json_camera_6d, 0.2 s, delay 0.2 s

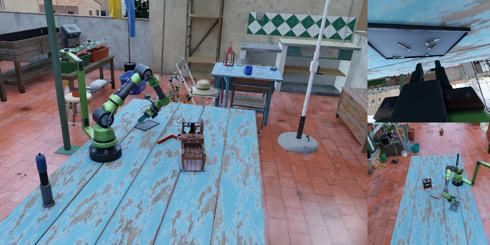R -276 -19 1932, -71 54 45, -28 37 -88, 30. Camera 811, 4 -92 -40
{"arm": {"position": [-0.276, -0.019, 1.932], "rotation": [0.650, 0.751, 0.115, -0.278, 0.375, -0.884], "gripper": 0.030}}

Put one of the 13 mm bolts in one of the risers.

{"arm": {"position": [-0.277, -0.015, 1.934], "rotation": [0.652, 0.749, 0.116, -0.279, 0.379, -0.882], "gripper": 0.030}}
